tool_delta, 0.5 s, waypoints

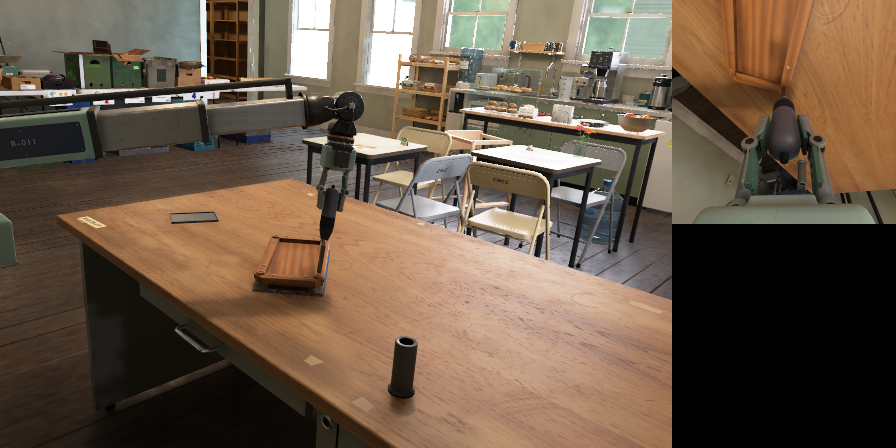R 8 362 1271, -10 98 -16, 97 14 22, 34. Base. Camera 578, 2 31 95, 100 -6 0

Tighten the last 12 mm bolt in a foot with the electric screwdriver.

R500500501500500459490 B500500500
